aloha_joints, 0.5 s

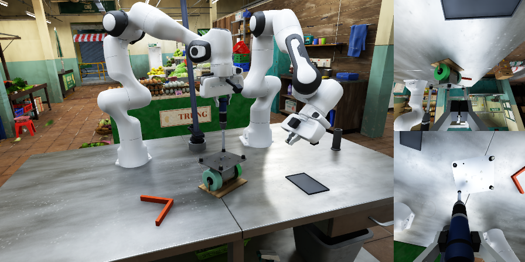R joints 19 -13 33 131 8 59 29, 353 29 331, 1 1 -100, 31 -95 -1, 31. L joints -15 1 16 145 60 52 43, 491 260 179, 1 -68 -73, 100 -1 2, 3. Camera 1300 -319 541, -92 23 -31, 25 97 -5
[-0.264, 0.020, 0.279, 2.539, 1.053, 0.905, 0.747, 0.03, 0.329, -0.222, 0.571, 2.284, 0.136, 1.034, 0.506, 0.39]

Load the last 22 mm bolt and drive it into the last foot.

[-0.256, -0.003, 0.286, 2.540, 1.062, 0.924, 0.787, 0.00, 0.329, -0.218, 0.573, 2.299, 0.139, 1.013, 0.505, 0.00]
